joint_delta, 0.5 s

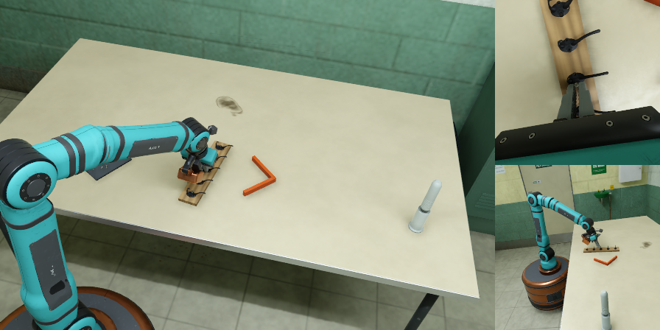R joints 3 -1 119 8 43 156, 679 -7 43, 33 9 -94, 28 -96 1, 6. Base. Camera -185 -755 1199, 59 39 -71, 59 -80 5

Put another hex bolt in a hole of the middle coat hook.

R496510490483525515501
